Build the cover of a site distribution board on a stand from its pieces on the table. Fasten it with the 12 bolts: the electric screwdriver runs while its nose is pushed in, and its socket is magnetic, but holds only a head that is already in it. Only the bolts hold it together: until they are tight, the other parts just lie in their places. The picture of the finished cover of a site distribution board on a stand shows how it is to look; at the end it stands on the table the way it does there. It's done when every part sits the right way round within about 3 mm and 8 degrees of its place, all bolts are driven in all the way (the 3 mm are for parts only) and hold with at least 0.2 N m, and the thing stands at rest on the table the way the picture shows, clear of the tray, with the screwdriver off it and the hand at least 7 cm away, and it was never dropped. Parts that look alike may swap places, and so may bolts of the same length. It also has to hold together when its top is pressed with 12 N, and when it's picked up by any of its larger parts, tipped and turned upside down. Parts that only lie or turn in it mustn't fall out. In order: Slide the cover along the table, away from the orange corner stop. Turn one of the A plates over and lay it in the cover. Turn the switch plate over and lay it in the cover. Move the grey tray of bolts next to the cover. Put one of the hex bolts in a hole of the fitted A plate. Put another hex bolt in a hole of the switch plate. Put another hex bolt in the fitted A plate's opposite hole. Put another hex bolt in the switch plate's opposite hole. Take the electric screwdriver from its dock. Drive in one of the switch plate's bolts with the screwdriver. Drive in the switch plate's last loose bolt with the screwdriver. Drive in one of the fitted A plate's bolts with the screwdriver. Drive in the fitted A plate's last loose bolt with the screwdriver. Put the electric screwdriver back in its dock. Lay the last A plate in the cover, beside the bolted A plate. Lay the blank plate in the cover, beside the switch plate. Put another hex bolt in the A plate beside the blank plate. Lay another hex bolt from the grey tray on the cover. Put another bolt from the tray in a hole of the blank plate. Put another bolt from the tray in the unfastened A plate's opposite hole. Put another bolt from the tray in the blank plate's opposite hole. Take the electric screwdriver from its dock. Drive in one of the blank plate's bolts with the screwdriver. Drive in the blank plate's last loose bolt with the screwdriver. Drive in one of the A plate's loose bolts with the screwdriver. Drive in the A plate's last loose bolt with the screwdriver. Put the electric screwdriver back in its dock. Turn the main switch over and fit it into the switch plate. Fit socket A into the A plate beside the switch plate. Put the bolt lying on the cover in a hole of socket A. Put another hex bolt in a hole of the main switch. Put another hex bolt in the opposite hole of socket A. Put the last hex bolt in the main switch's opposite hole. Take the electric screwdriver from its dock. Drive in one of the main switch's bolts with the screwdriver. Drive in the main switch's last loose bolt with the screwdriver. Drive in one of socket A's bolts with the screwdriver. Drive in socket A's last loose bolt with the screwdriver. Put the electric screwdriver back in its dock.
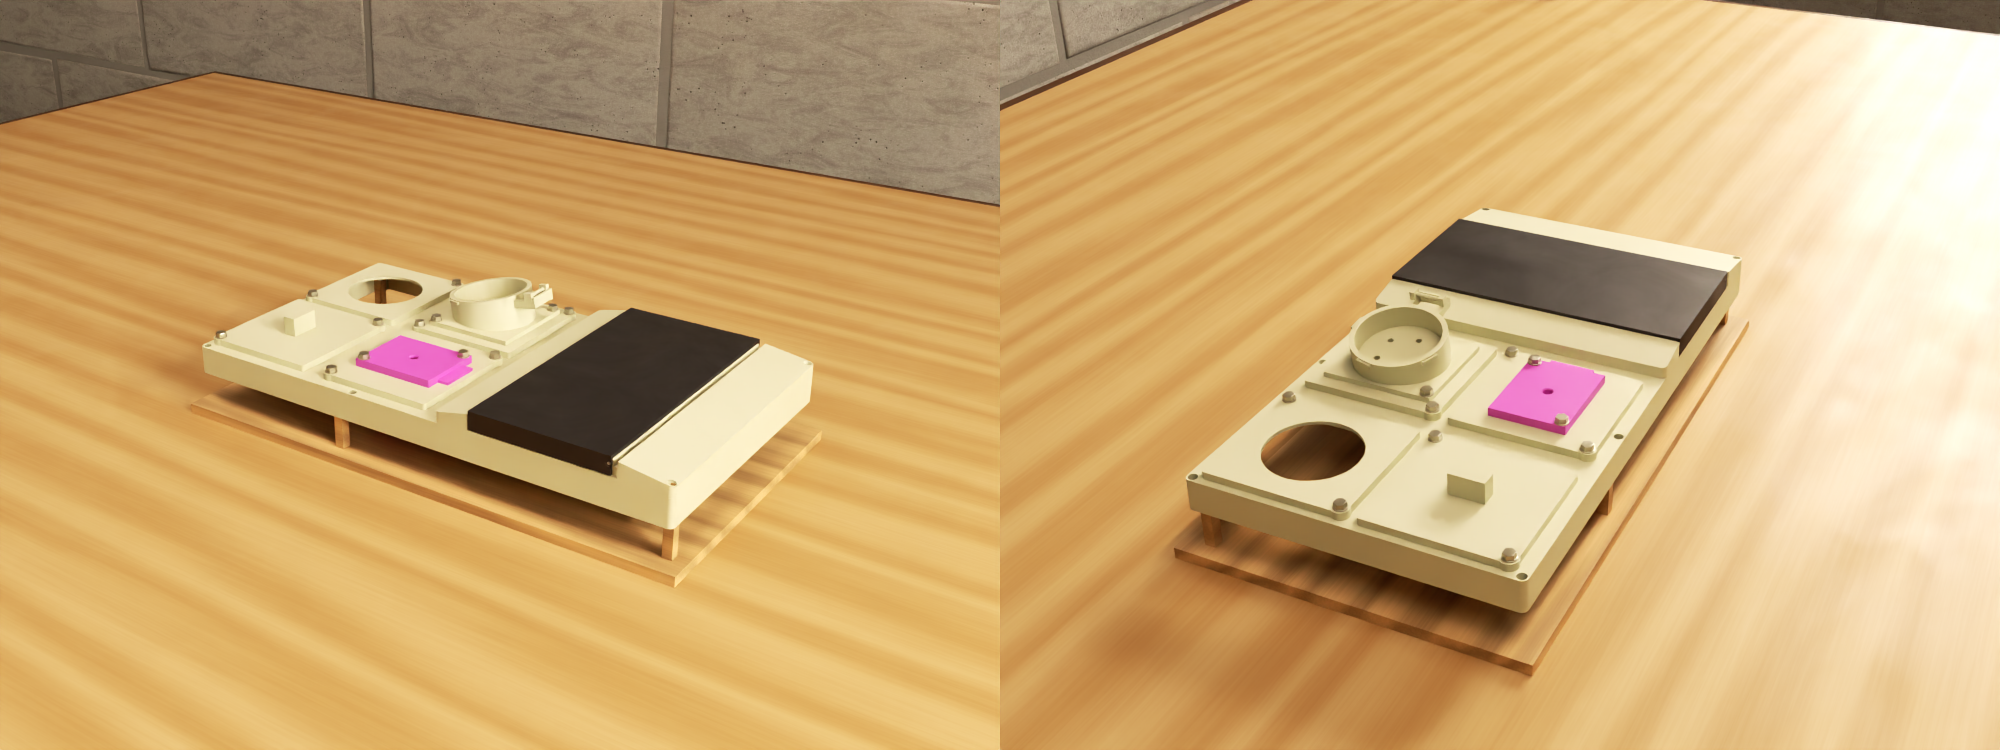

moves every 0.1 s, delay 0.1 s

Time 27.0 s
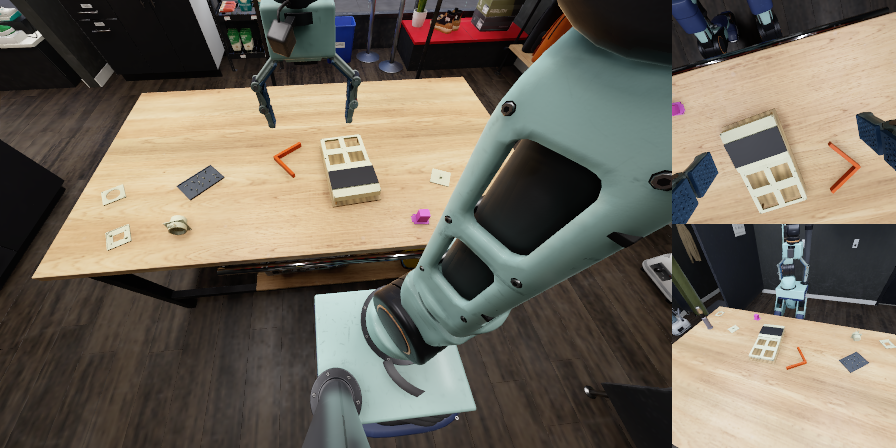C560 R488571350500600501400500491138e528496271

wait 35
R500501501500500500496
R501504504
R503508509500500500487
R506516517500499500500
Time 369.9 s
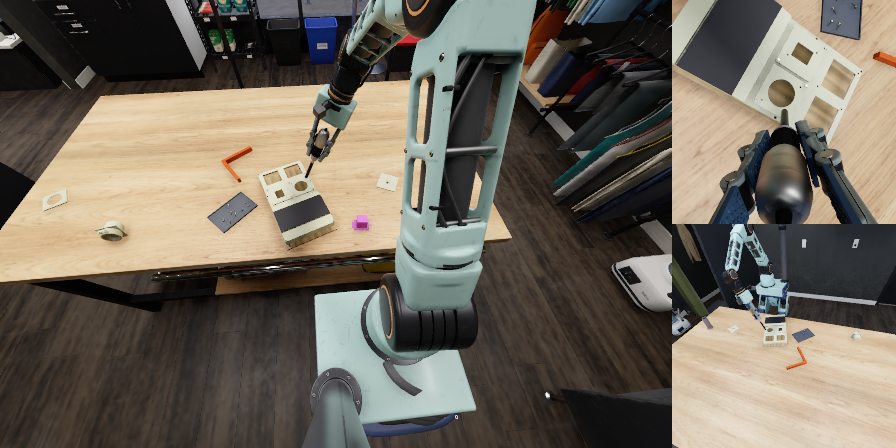C560 R485623386463593496412466533031e529512316

R545493508501501496500
R544494508501501495500
R542493507500501495500
R542493507500501495500
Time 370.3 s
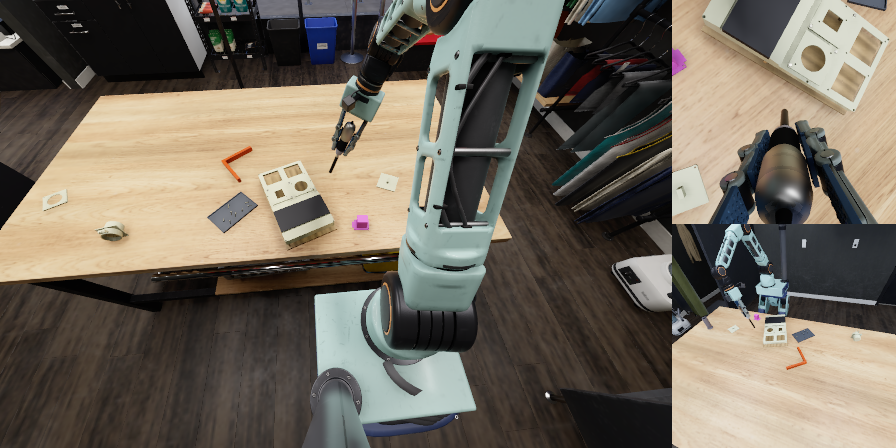C560 R508620390469595497410472534031e533512315

R543494506500501495500
R546494507500501495500
R546495508500501496500
R545495509501501496500
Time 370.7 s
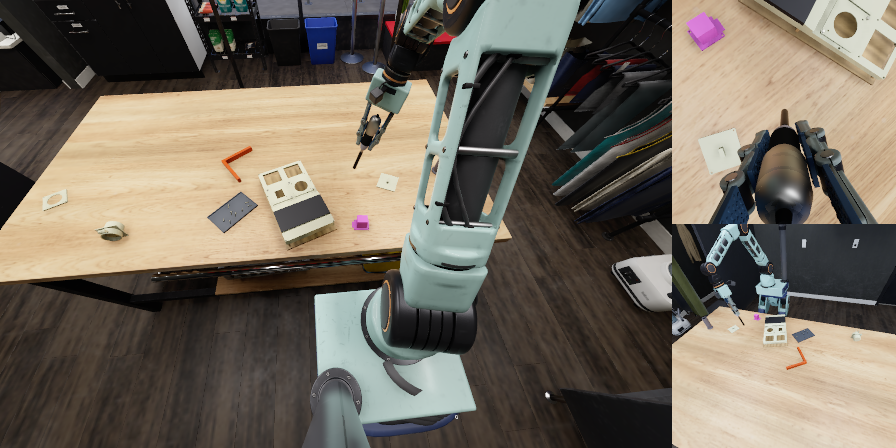C560 R524618393475597497409478535031e537512316

R544495508501501495500
R543494507500501495500
R546494509500501495500
R545494509500502496500
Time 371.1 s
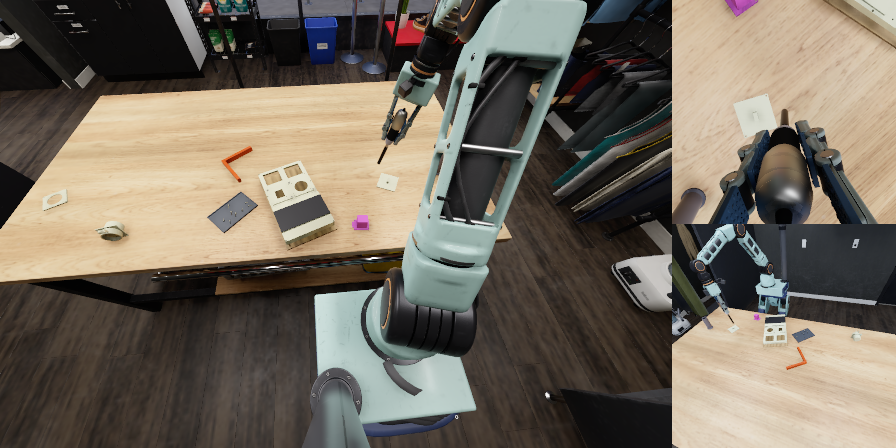C560 R544616397482598498408484536031e542514318

R544493508501502496500
R545493508501501495500
R545494508500501495500
R543495508500501495500
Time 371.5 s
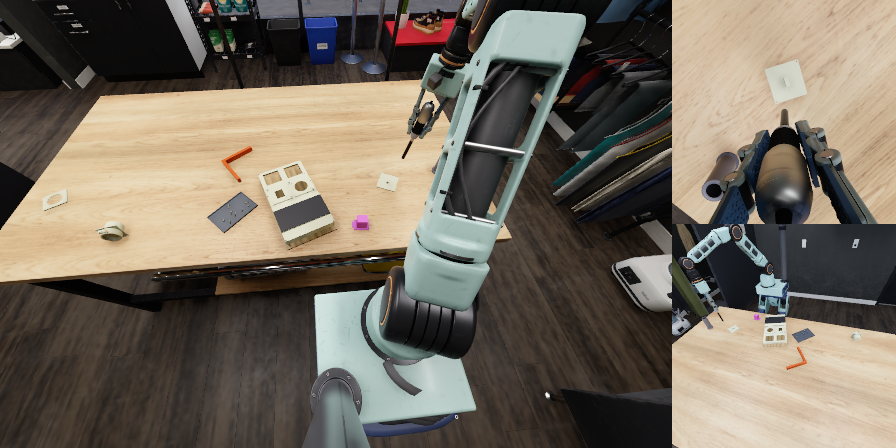C560 R566613401488599499408490538031e547518321

R544495507500501495500
R545494506501502495500
R544494507501502496500
R543494507500501496500
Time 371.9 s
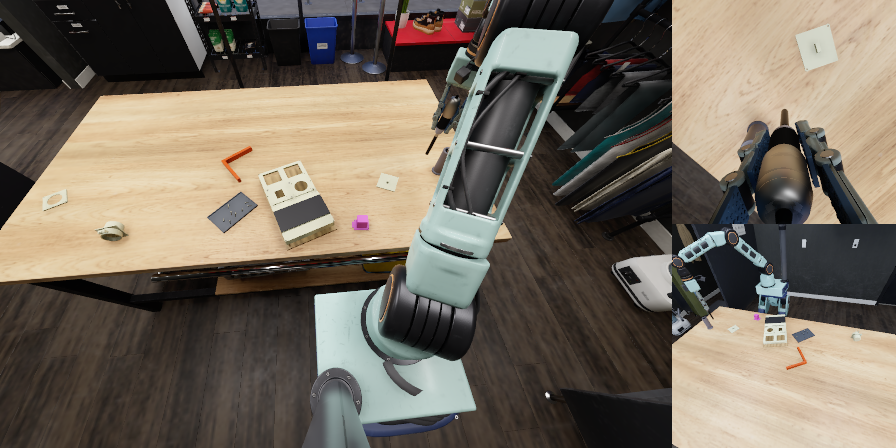C560 R583611404494600499409495540031e553523325

R539495507500501496500
R530496506500501496500
R521496504
R509497503
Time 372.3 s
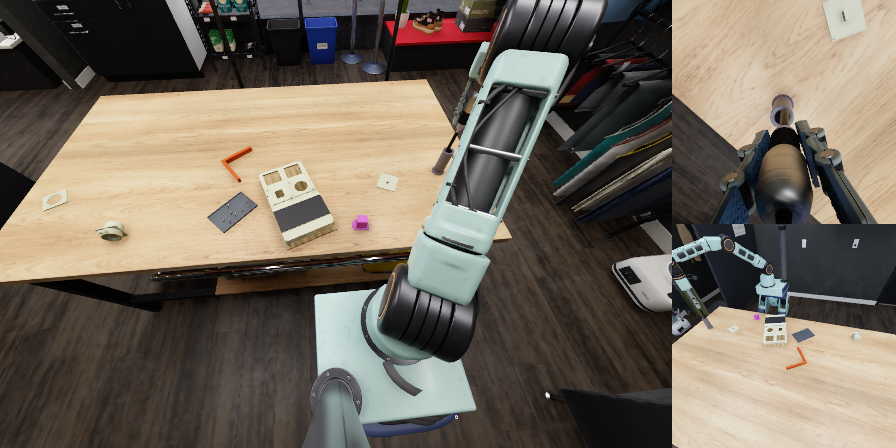C560 R601609407500600499409501542031e560531330

R503499501
hold
hold
hold
hold
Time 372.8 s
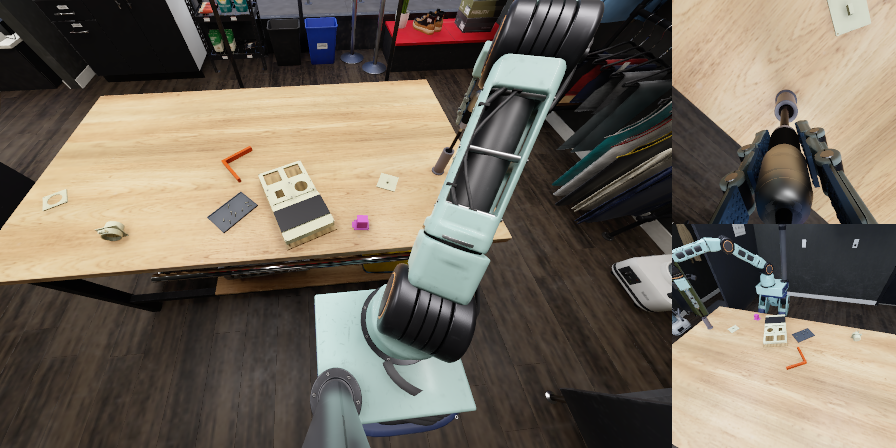C560 R603609408500600499409501542031e562533331

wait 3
R499500500
R499503500501500499500
R499509501
R500516501
R500522501
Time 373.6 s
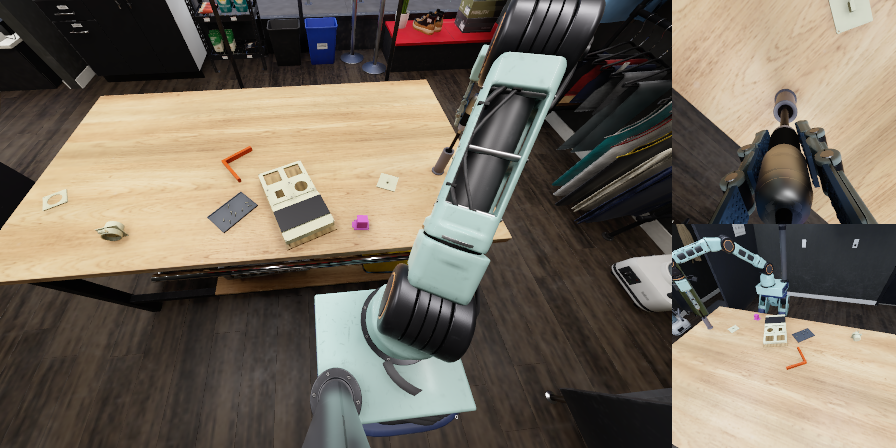C560 R602612408501600500409501542031e561532330

R499523501
R499524500
R500525500
R500524499
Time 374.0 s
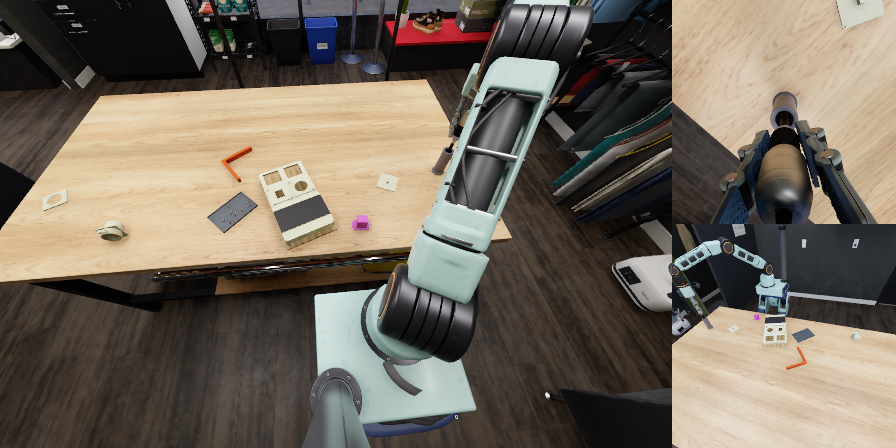C560 R602623408501600499409501542031e561534332

R499521499
R499515500
R500509500
R500504500
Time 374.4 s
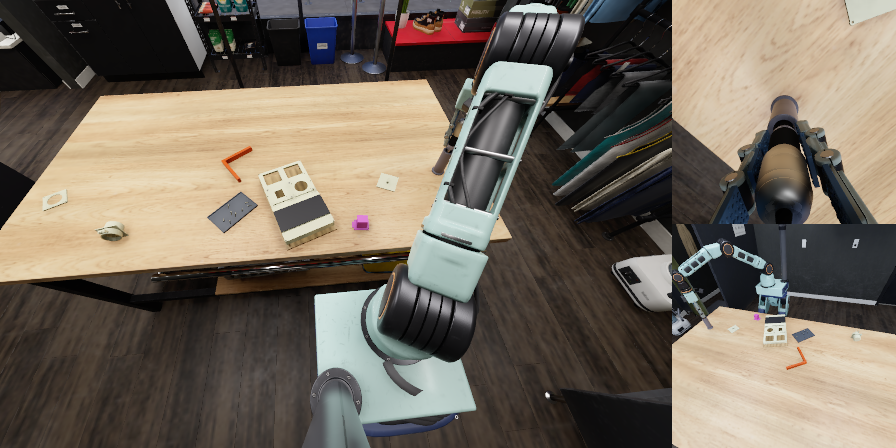C560 R602631408501600500409501542031e562537333

hold
hold
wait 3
R501500499
R501502499
